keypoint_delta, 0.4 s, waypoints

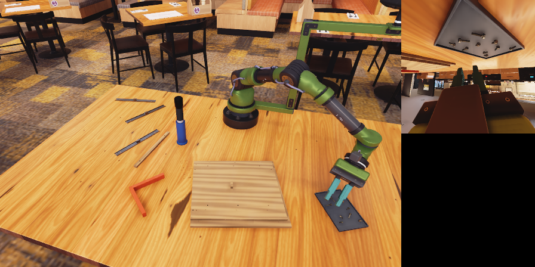R 397 664 522, -55 63 -55, 78 15 -60, 23. Camera 720, -1 60 80, 100 2 0

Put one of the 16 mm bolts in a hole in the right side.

R567532495492469479488456473
